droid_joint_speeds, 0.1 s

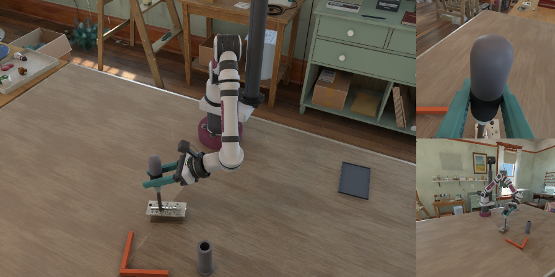R joints -28 42 98 -94 91 -68, 449 -4 955, 31 -85 -43, -94 -34 -1, 34. Camera 989 457 1718, -66 -34 -67, -45 89 -1

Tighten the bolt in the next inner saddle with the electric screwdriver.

[0.00, 0.03, 0.00, 0.00, -0.02, 0.03, 1.00]
